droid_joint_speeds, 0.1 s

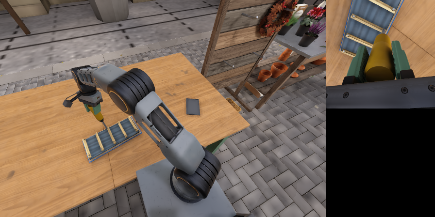R joints -29 45 69 16 71 67, 523 307 230, -19 19 -96, 69 72 0, 36. Torso joints 514. Base. Camera 9 138 773, 56 -23 -79, -38 -92 0

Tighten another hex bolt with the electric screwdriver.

[0.01, 0.01, 0.00, 0.00, -0.01, -0.01, 0.72, 0.000, 0.000, 0.000, 0.00]
